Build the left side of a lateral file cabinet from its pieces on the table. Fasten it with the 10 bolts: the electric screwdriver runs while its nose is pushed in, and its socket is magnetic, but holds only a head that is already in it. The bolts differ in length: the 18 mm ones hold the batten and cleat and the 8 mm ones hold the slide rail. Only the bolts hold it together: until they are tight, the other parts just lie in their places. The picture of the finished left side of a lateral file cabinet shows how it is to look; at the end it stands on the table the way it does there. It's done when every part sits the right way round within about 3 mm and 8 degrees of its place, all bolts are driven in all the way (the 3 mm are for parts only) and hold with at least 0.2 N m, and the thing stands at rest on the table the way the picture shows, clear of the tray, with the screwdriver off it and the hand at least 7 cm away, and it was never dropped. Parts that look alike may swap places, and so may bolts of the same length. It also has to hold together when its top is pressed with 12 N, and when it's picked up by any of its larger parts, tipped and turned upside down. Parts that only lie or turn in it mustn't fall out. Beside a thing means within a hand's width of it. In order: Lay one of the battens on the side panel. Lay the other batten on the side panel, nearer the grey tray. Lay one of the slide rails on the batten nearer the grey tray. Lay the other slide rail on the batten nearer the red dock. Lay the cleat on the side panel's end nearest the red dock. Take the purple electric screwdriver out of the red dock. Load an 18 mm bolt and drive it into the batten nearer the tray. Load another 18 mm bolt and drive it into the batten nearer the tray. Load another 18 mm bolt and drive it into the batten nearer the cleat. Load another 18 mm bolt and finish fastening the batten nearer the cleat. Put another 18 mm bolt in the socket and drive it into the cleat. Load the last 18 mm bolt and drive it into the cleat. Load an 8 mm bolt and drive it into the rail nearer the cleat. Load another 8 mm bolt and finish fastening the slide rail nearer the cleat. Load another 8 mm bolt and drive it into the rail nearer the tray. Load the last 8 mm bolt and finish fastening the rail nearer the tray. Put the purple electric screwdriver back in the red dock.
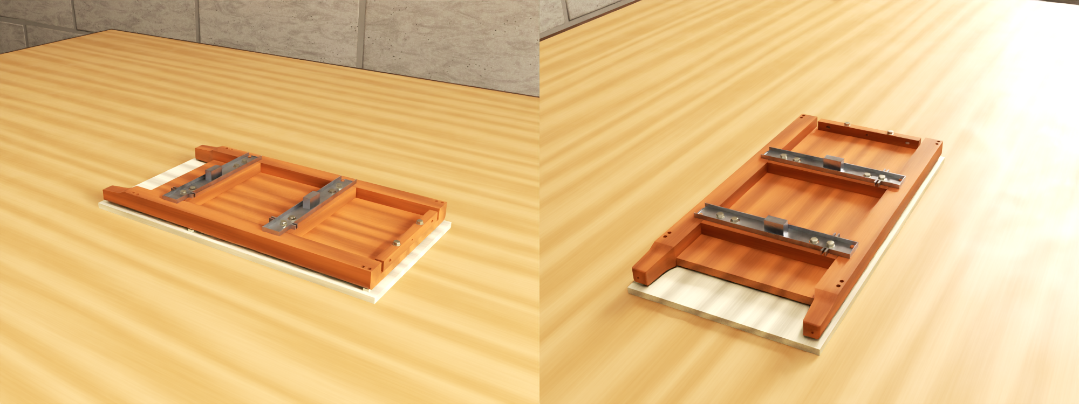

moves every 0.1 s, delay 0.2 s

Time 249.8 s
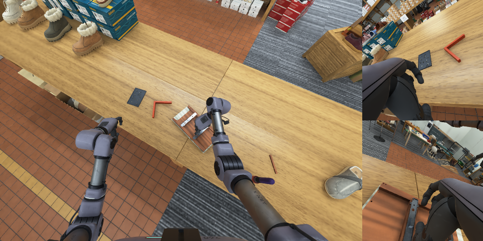C569 R531705313497600495414495450019t515523608i523571609m505544574r489540566l473538559e546639255 L412680307500600500500500400026t516482608i523425610m505456574r489460566l473462559e414649204 E500569

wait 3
Rt505502501i500504503m500500502
Rt528517503i502523508m500501517r500499508l500500502
Rt545537495i505549503m500533547r500511537l500500516
Rt544555480i506558491m500587541r496555553l495525541
Rt519561466i505544483m500605508r492598526l486569534
Rt494548469i502521487m500577480r492588498l483583506
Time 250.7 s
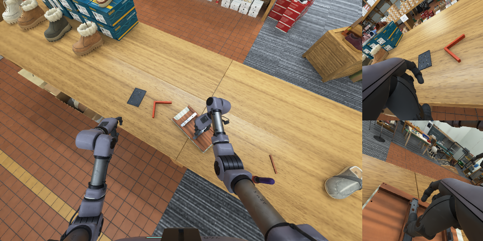C569 R531705313497600495413495450018t543537612i525595618m505546597r489539579l473537564e546639255 L412680307500600500500500400026t516482608i523425610m505456574r489460566l473462559e414649204 E500569

Rt486527482i501509492r495549481
Ri501505495m500508492r499514489l495523484
Rt495503499i501504496r499507493
Rr499505495l500501499
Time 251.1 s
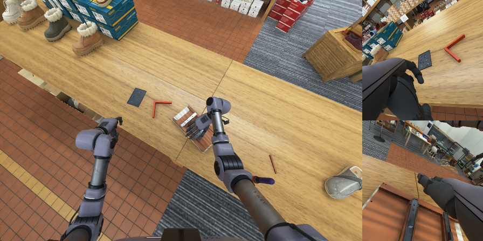C569 R531705313497600495414495450029t560601576i530639601m505651605r481637605l457617590e546639255 L412680307500600500500500400026t516482608i523425610m505456574r489460566l473462559e414649204 E500569

Rm500500499
hold
hold
hold
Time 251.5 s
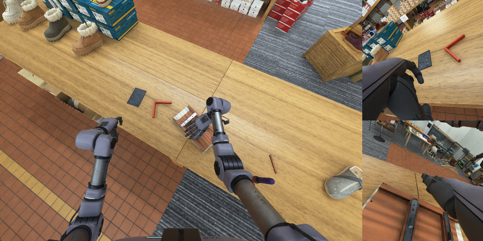C569 R531705313497600495414495450030t555603575i530643597m505653603r480644598l456622586e546639255 L412680307500600500500500400026t516482608i523425610m505456574r489460566l473462559e414649204 E500569

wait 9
R502498500500502500500
R508492497500507500500
R517485493500513500500
R531483488501518499500
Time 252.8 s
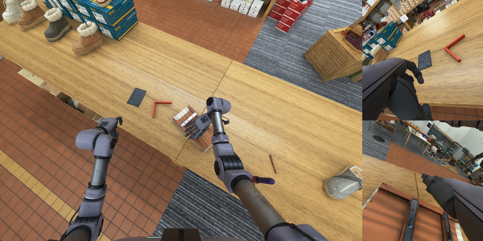C569 R532705314497600495413495451030t555604575i530643597m505653602r480644598l456622586e546639255 L412680307500600500500500400026t516482608i523425610m505456574r489460566l473462559e414649204 E500569

R543486484501520499500
R549488481500521500500
R549491481500520500500
R549494481500519500500
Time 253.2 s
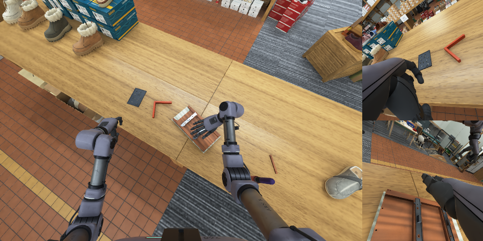C569 R544698309497600497404496473030t555604575i530643597m505653602r480644598l456622586e557647242 L412680307501600500500500400026t516482608i523425610m505456574r489460566l473462559e413649204 E500569

R548497481500518500500
R549498481500517500500
R549499482501517500500
R550499482501517500500
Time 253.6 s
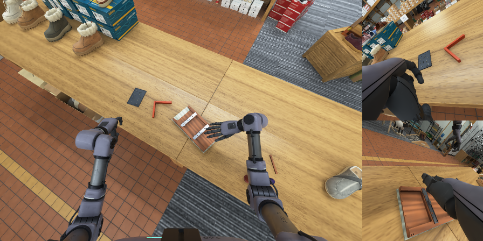C569 R565695301497600498400497502030t555604575i530643597m505653602r480644598l456622586e581648225 L412680307501600500500500400026t516482608i523425610m505456574r489460566l473462559e413649204 E500569

R550500481500517500500
R551501480500517499500
R552502480500517499500
R552502481501517500500
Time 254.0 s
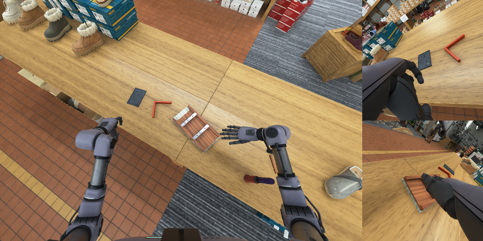C569 R586694293497600499404497527030t555604575i530643597m505653602r480644598l456622586e605638210 L412680307501600500500500400026t516482608i523425610m505456574r489460566l473462559e413649204 E500569

R551503482501517500500
R551504482500517499500
R549504482500516499500
R549505481500517499500
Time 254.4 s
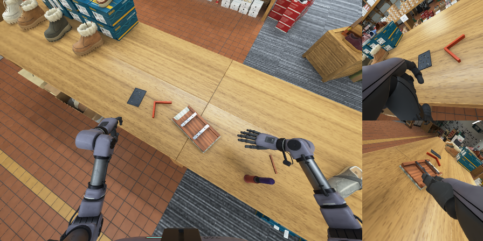C569 R608695284497600500414498551030t555604575i530643597m505653602r480644598l456622586e625618200 L412680307501600500500500400026t516482608i523425610m505456574r489460566l473462559e413649204 E500569

R550506480500518499500
R549508481500518499500
R549510482500519499500
R546512483500520499500
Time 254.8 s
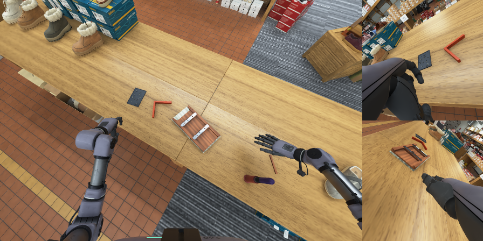C569 R630697276498600500430499572030t555604575i530643597m505653602r480644598l456622586e634601197 L412680307501600500500500400026t516482608i523425610m505456574r489460566l473462559e413649204 E500569

R539515485500519499500
R527516489499516499500
R515515494499512500500
R506510497500506499500
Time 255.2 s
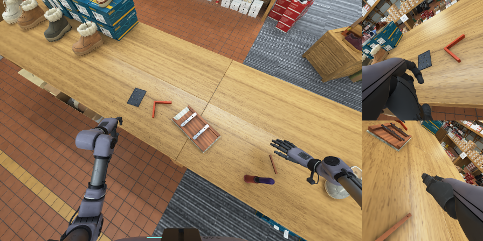C569 R650703269500600501454499589030t555604575i530643597m505653602r480644598l456622586e635599197 L412680307500600500500500400026t516482608i523425610m505456574r489460566l473462559e413649204 E500569

R502505500500503499500
R500501500
hold
hold
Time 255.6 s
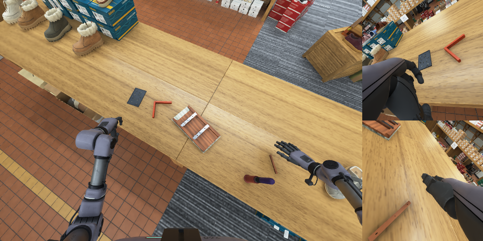C569 R654707267500600500465500594030t555604575i530643597m505653602r480644598l456622586e633604196 L412680307500600500500500400026t516482608i523425610m505456574r489460566l473462559e414649204 E500569

hold
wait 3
B496495500
B488484500
B479472500
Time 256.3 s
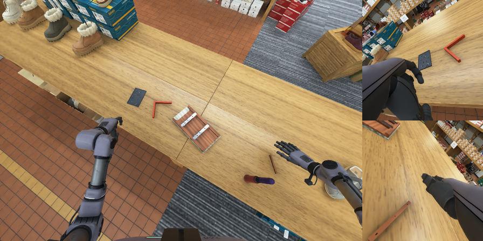C569 R654707267500600500465500594030t555604575i530643597m505653602r480644598l456622586e633604195 L412680307500600500500500400026t516482608i523425610m505456574r489460566l473462559e414649204 E500569

B472462500
B468456500
B467454501
B470459501
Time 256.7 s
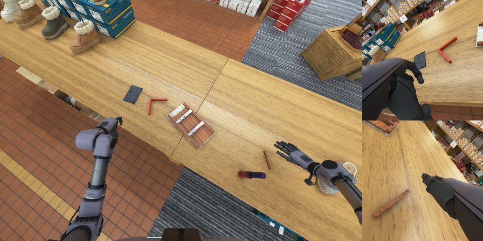C569 R655706262500600500464500593030t555604575i530643597m505653602r480644598l456622586e634603190 L412679300501600500501500400026t516482608i523425610m505456574r489460566l473462559e415647196 E500569

B476467500
B483477500
B493490500
hold
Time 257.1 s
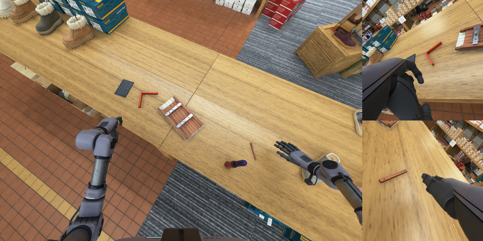C568 R654705265500600500465500594030t555604575i530643597m505653602r480644598l456622586e632602194 L412679305500600500500500400026t516482608i523425610m505456574r489460566l473462559e414647202 E500569

hold
hold
hold
hold
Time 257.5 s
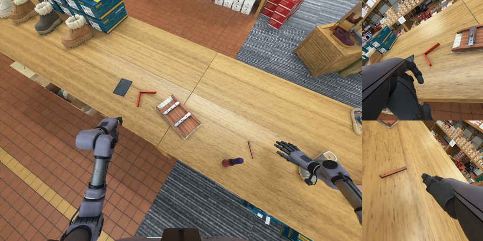C569 R653705267500600500465500594030t555604575i530643597m505653602r480644598l456622586e632602195 L411678306500600501500501400026t516482608i523425610m505456574r489460566l473462559e413647202 E500569

hold
hold
hold
hold
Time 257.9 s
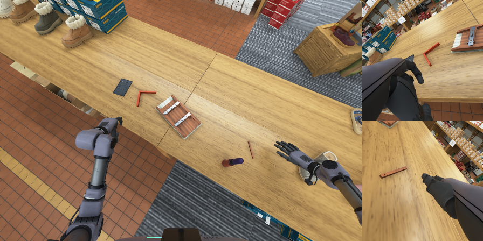C569 R653705266500600500465500594030t555604575i530643597m505653602r480644598l456622586e632602194 L411678306500600500500500400026t516482608i523425610m505456574r489460566l473462559e413647202 E500569

hold
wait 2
R500506500
R500515500
R498520499
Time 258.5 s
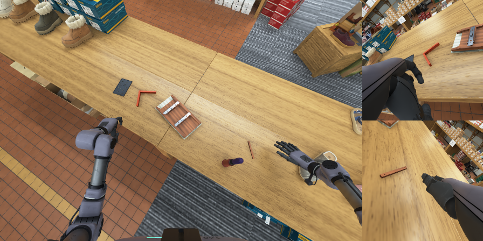C569 R653705266500600500465500594030t555604575i530643597m505653602r480644598l456622586e632602194 L411678306500600500500500400026t516482608i523425610m505456574r489460566l473462559e413647202 E500569

R497519500
R499513500
R500506501
R501502500
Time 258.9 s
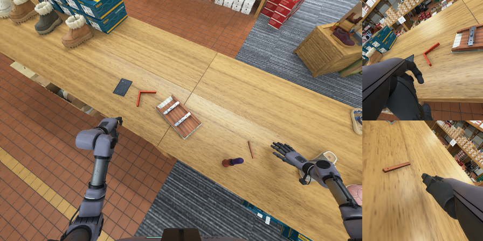C569 R653713266500600500465500594030t555604575i530643597m505653602r480644598l456622586e627611195 L411678306500600500500500400026t516482608i523425610m505456574r489460566l473462559e413647202 E500569

hold
hold
hold
R500500500
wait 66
R494500498499501500500
R483499496498504499500
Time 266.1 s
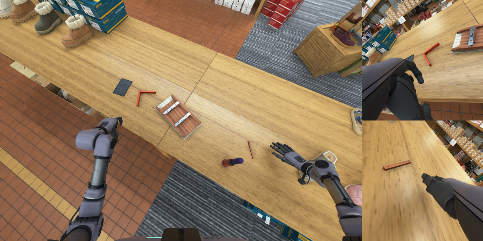C569 R653714266500600500465500594030t555604575i530643597m505653602r480644598l456622586e626613196 L411678306500600500500500400026t516482608i523425610m505456574r489460566l473462559e413647202 E500569

R471499493497507498500
R461500491496508499500
R454500490496508499500
R453499491496508499500
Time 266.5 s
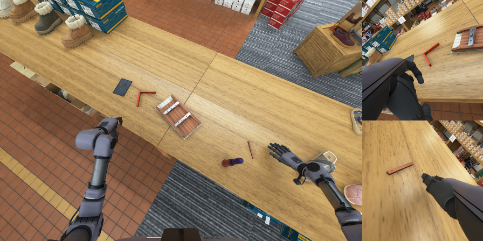C569 R646714264502600497471504596030t555604575i530643597m505653602r480644598l456622586e626611190 L411678306500600500500500400026t516482608i523425610m505456574r489460566l473462559e413647202 E500569

R453499491497508499500
R455501491497508499500
R460504491497507499500
R472506494498505500500
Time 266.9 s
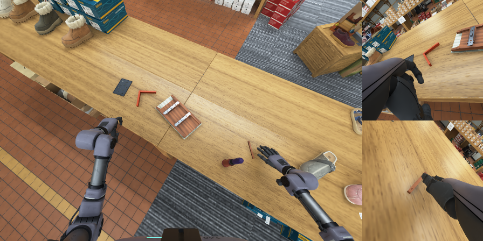C569 R626713260502600491482510598030t555604575i530643597m505653602r480644598l456622586e620614177 L411678306500600500500500400026t516482608i523425610m505456574r489460566l473462559e413647202 E500569

R483506496499503500500
R493505498
R498504499
R501504500
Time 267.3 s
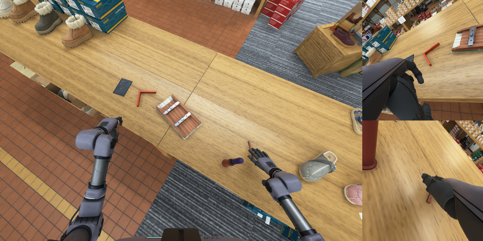C569 R613716257501599487490513599030t555604575i530643597m505653602r480644598l456622586e609622170 L411678306500600500500500400026t516482608i523425610m505456574r489460566l473462559e413647202 E500569

R501505501
R501506500
R500505500
R498503499m500499502
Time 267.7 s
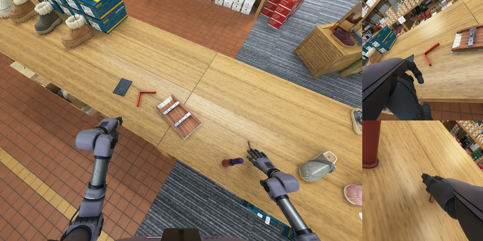C569 R613717257501599487490513599030t555604575i530643597m505653602r480644598l456622586e608624170 L411678306500600500500500400026t516482608i523425610m505456574r489460566l473462559e413647202 E500569

R497501499499500500500m500499502
R496501500m500499502
R497501500
R497501500
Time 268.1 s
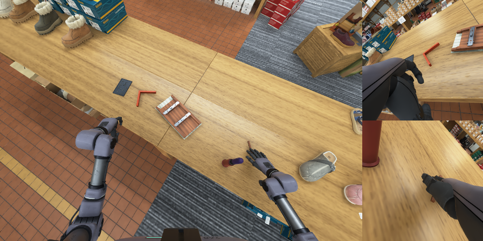C569 R612719257501599487490513599030t555604575i530643597m505654601r480644598l456622586e606625170 L411678306500600500500500400026t516482608i523425610m505456574r489460566l473462559e413647202 E500569

R497501499
R497501500
R497501499
R498501499
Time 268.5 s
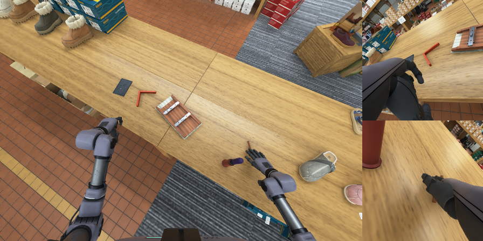C569 R611719257502599487490513599030t555604575i530643597m505655601r480644598l456622586e605626170 L411678306500600500500500400026t516482608i523425610m505456574r489460566l473462559e413647202 E500569

R498500500m500499501
R497499501
R497498501
R498497500m500500499
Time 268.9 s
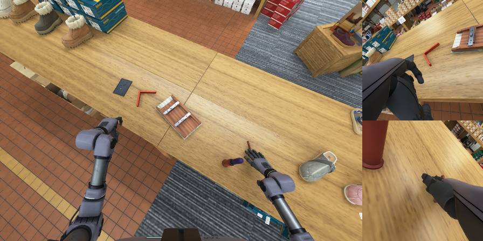C569 R609719256501599487490514599030t555604575i530643597m505653602r480644598l456622586e604626170 L411678306500600500500500400026t516482608i523425610m505456574r489460566l473462559e413647202 E500569

R499495499
R499493500
R499490500m500501500
R499488500
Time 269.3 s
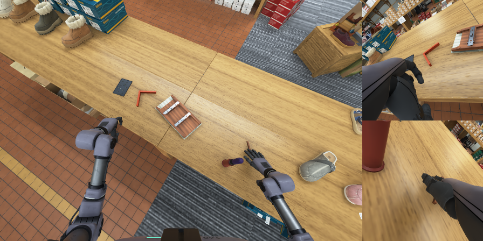C569 R608718257502599486490514599029t555604575i530643597m505653602r480644598l456622586e604626169 L411678306500600500500500400026t516482608i523425610m505456574r489460566l473462559e413647202 E500569

R500486502500498500500
R501487508501493500500
R501488515501486501500m500500499
R501489519502480501500
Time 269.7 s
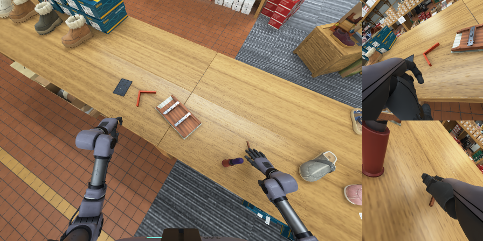C569 R608713257502599486489514598030t555604575i530643597m505654602r480644598l456622586e608622169 L411678306500600500500500400026t516482608i523425610m505456574r489460566l473462559e413647202 E500569

R501489522502475501500m500500499
R501491522502473501500
R502491523502472501500m500500501
R502491522502473502500
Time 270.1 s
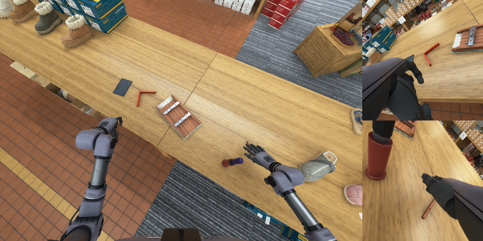C569 R609708264504599490462511592030t555604575i530643597m505654601r480644598l456622586e616618176 L411678306500600500500500400026t516482608i523425610m505456574r489460566l473462559e413647202 E500569

R502491522501473502500
R502491523501473502500
R501492523501473502500m500500499
R502492522501473503500m500501499
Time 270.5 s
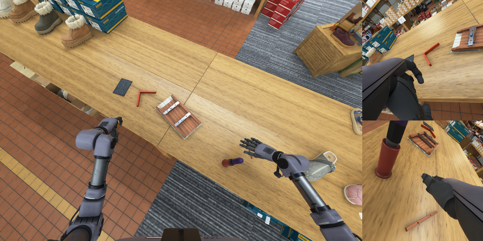C569 R610704274506600495428508569030t555604575i530643597m505654602r480644598l456622586e620619189 L411678306500600500500500400026t516482608i523425610m505456574r489460566l473462559e413647202 E500569

R502493520500473503500m500500499
R502494520500473502500
R502494519500473502500m500499501
R502494516500474502500
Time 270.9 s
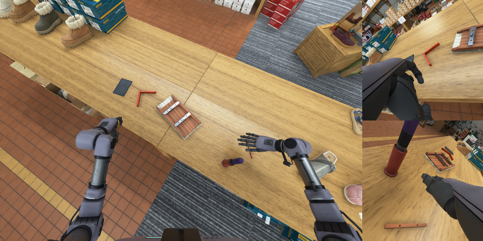C569 R610701283504600499406504535030t555604575i530643597m505654601r480644598l456622586e617626204 L411678306500600500500500400026t516482608i523425610m505456574r489460566l473462559e413647202 E500569

R501495513500476502500
R500498508499482501500
R500500504499488500500
hold
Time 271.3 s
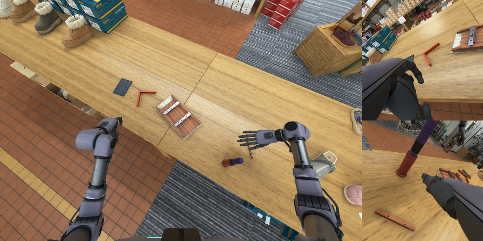C569 R611698291500600502400500496030t555604575i530643597m505653602r480644598l456622586e609631221 L411678306500600500500500400026t516482608i523425610m505456574r489460566l473462559e413647202 E500569

R501500500499498499500
R501500499
hold
hold
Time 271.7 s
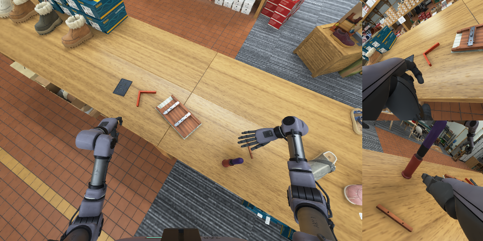C569 R611698292500600501401500485030t555604575i530643597m505653602r480644598l456622586e606632226 L411678306500600500500500400026t516482608i523425610m505456574r489460566l473462559e413647202 E500569

hold
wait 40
Rt506497502i500498503m500499501
Rt521476514i499488512m500491508r501487512l501497503
Rt519447533i497478519m500480516r505445523l506473517
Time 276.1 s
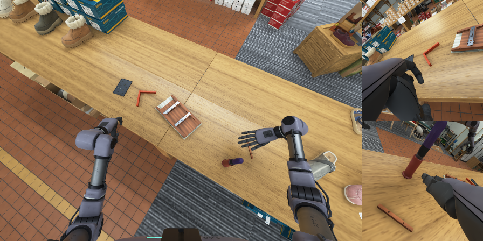C569 R611698292500600500401500485030t555603575i530643597m505653602r480644598l456622586e606632226 L411678306500600500500500400026t516482608i523425610m505456574r489460566l473462559e413647202 E500569

Rt493420545i497470521m500467519r508406499l514432509
Rt448409536i498479514m500466515r507413459l516423479
Rt443434518r503452450l511446460
Rt462463502i499492504m500486502l503482465
